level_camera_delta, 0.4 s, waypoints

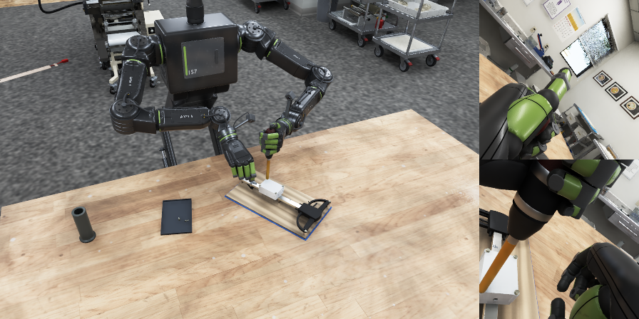R 34 813 923, 19 95 -23, 42 -29 -86, 1, tips 17 35 106, 18 59 108, 6 43 74, -10 41 65, -21 39 59. L 44 663 951, -92 -10 -37, -38 12 92, 0, tips 67 -94 79, 21 -37 74, 5 -30 64, -11 -29 63, -28 -43 75. Base. Camera 907, 0 62 79, 100 -1 0

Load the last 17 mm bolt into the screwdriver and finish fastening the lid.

R500501499500500500501t500500500i500499500m500500500r500500500l500500500 L502479499500500501500t497498501i500499497m500497496r499498496l500500498 B500500500
